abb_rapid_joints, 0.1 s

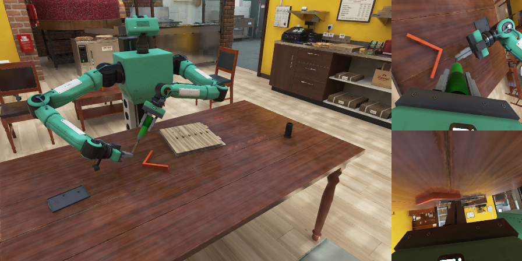R joints 63 70 -84 94 -38 67 -99, 506 -314 53, -15 85 -51, -99 -17 0, 2. L joints 76 7 -78 102 71 -66 61, 490 -212 176, 10 -60 -79, -55 -70 46, 37. Torso joints 555. Base. Camera 1598 -678 747, -73 51 -45, 57 82 1
T_ROB_R: MoveAbsJ [62.7,70.1,-83.9,94.1,-37.6,67.5,-99.1], vmax, fine, tool0;
T_ROB_R: g_MoveTo 1.7;
T_ROB_L: MoveAbsJ [76.4,6.8,-78.0,101.8,70.6,-65.7,61.5], vmax, fine, tool0;
T_ROB_L: g_MoveTo 37.0;
Set_torso [555.4];
Set_base [0.0,0.0,0.0];

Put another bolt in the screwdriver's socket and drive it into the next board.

T_ROB_R: MoveAbsJ [65.4,70.6,-84.7,96.9,-43.8,66.2,-93.4], vmax, fine, tool0;
T_ROB_R: g_MoveTo 0.0;
T_ROB_L: MoveAbsJ [76.7,7.0,-78.6,101.9,70.5,-64.5,55.4], vmax, fine, tool0;
T_ROB_L: g_MoveTo 0.0;
Set_base [0.1,-0.2,0.0];
